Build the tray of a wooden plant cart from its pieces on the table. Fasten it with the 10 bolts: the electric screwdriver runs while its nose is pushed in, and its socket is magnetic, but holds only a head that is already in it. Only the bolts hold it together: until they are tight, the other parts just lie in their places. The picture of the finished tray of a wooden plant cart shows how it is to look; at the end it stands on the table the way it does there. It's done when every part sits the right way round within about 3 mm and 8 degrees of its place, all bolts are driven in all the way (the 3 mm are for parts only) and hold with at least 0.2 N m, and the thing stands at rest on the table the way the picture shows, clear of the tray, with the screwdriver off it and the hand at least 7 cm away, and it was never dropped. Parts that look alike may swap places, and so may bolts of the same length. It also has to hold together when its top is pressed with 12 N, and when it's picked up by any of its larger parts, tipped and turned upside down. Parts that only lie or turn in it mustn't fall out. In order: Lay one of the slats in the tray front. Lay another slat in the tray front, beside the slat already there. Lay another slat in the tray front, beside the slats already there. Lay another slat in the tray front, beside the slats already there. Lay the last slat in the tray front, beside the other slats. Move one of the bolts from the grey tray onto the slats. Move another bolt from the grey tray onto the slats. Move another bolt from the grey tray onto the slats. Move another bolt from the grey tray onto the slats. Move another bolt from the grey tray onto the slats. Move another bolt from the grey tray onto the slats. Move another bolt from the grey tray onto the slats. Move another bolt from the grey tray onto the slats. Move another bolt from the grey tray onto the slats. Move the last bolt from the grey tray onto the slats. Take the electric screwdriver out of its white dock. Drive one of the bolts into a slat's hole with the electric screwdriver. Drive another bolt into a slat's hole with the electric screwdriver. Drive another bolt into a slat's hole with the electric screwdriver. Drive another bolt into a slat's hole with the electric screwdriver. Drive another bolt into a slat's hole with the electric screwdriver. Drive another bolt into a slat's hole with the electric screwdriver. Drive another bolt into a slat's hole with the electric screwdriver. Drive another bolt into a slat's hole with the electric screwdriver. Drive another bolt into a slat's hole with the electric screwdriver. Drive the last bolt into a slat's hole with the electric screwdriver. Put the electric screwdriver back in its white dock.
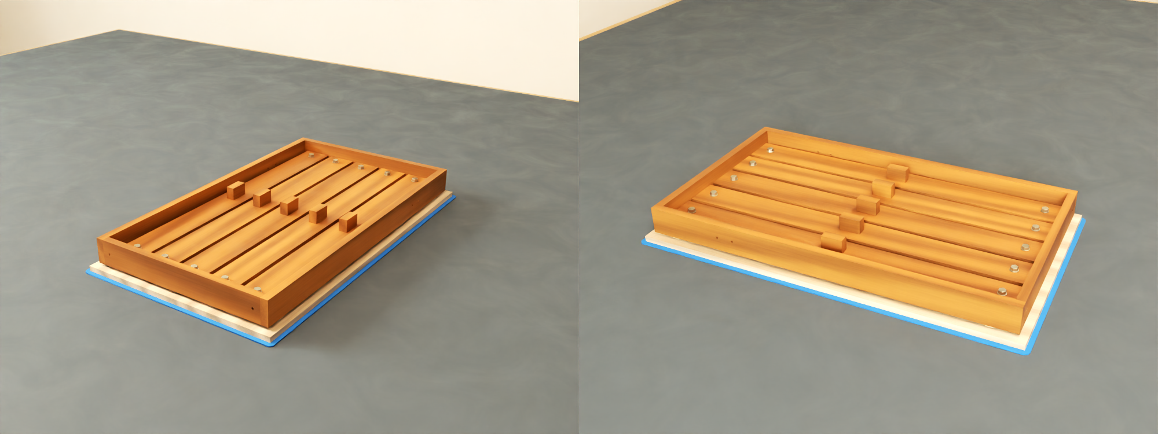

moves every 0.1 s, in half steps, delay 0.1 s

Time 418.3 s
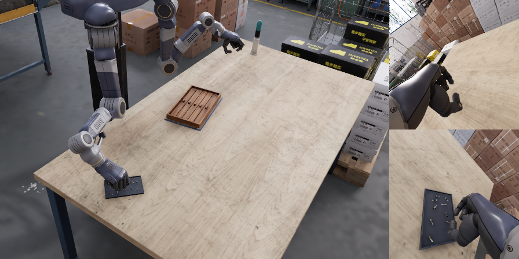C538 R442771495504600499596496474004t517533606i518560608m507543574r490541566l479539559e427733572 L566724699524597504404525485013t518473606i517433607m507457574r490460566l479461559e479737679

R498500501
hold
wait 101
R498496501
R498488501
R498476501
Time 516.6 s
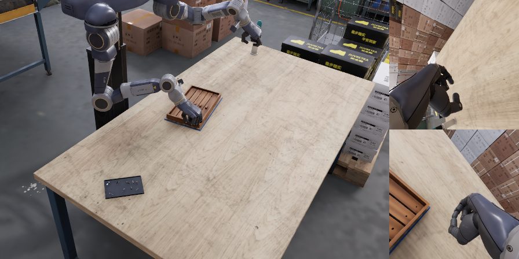C538 R514762589503600494596496474000t518539606i519551608m507544566r490542558l479540553e414737593 L585709696504591541406489533013t518473606i517433607m507457574r490460566l479461559e514693738

R530502597500504500500
R529502598497504499500
R524502598497504499500
R521504600500504500500
R518504600500504500500
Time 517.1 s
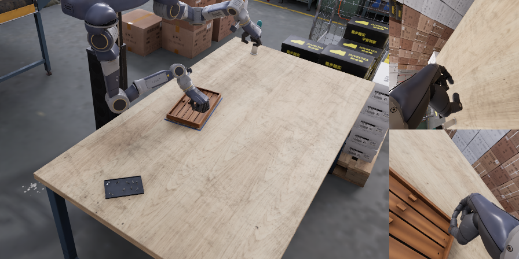C538 R523763615502600491595495470000t518539606i519551608m507544566r490542558l479540553e430736591 L585709696504591541406489533013t518473606i517433607m507457574r490460566l479461559e514693738

R514504600500504500500
R510504602500504500500
R508504602500504500500
R504504599500504500500
R500506597500504500500
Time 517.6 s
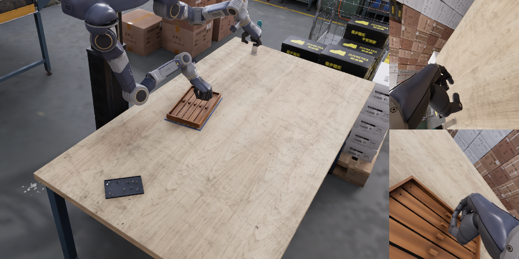C538 R527765643502600490594495466000t518539606i519551608m507544566r490542558l479540553e449730599 L585709696504591541406489533013t518473606i517433607m507457574r490460566l479461559e514693738

R496506590500504500500
R493506578500504500500
R492506562
R492504550500502500500
R493508538
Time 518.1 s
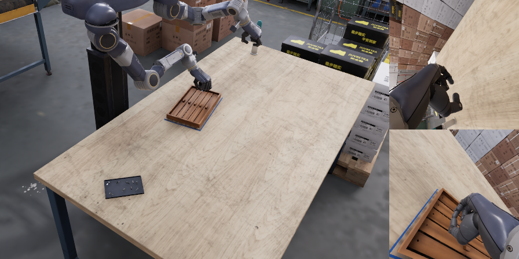C538 R527767666501599489593495463000t518539606i519551608m507544566r490542558l479540553e458721615 L585709696504591541406489533013t518473606i517433607m507457574r490460566l479461559e514693738

R493516523
R496520512
R498522504
R497516499
hold
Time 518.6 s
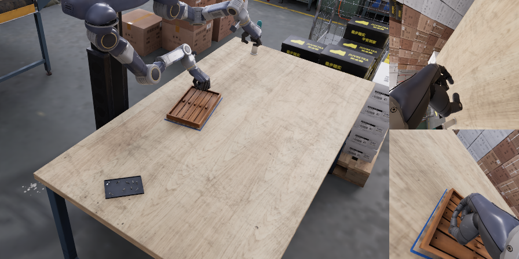C538 R526771673501599489592495462000t518539606i519551608m507544566r490542558l479540553e459719620 L585709696504591541406489533013t518473606i517433607m507457574r490460566l479461559e515693738

R497500499
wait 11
R499498498500502500500
hold
hold
hold
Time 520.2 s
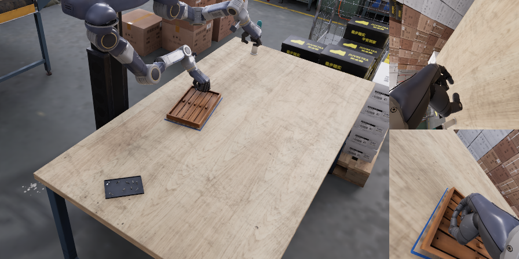C538 R526772673501599489592495461000t518539606i519551608m507544566r490542558l479540553e459719621 L585709696504591541406489533013t518473606i517433607m507457574r490460566l479461559e515693738

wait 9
Rt499502499
hold
hold
hold
hold
hold
hold
hold
R497500499
R496504500
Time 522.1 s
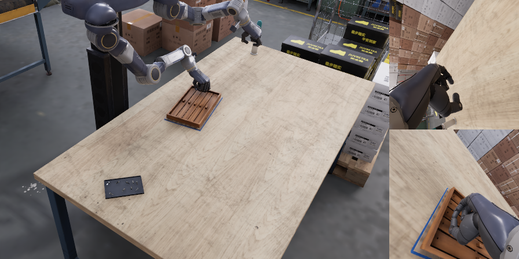C538 R526772673501599489592495461000t517539606i519551608m507544566r490542558l479540553e459719621 L585709696504591541406489533013t518473606i517433607m507457574r490460566l479461559e515693738

R494508502
R496508500
R497506499
hold
hold
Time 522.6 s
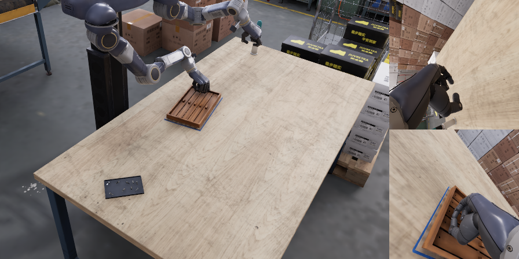C538 R525774673501599489592495461000t517539606i519551608m507544566r490542558l479540553e459719621 L585709696504591541406489533013t518473606i517433607m507457574r490460566l479461559e515693738

hold
hold
hold
hold
hold
hold
Rt501503499
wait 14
Rt500502499i500497498
